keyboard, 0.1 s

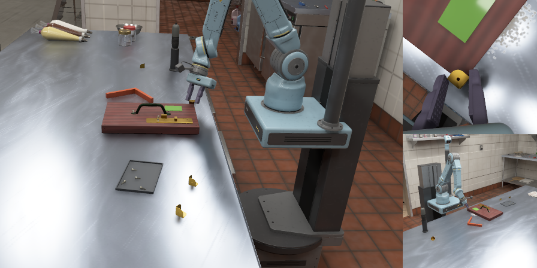R -7 535 1426, -26 88 -39, -81 2 58, 30. Base. Camera 586, 3 43 90, 100 -7 0

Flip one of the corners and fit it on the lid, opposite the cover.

> a1 f2 s1 q1 x6
